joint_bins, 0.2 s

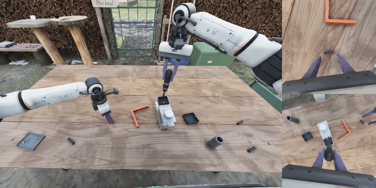R joints 94 26 -78 70 -91 104 -110, 558 -168 276, 0 0 -100, 42 91 0, 33. L joints 76 39 -94 94 -102 78 -3, 470 183 52, 0 0 -100, -87 -49 0, 66. Torso joints 374. Base. Head -3 46. Camera 150 -4 583, 69 -4 -72, -5 -100 0

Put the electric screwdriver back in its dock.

131 127 129 127 130 131 128 46 128 129 128 129 128 128 128 132 128 128 128 128 128 128
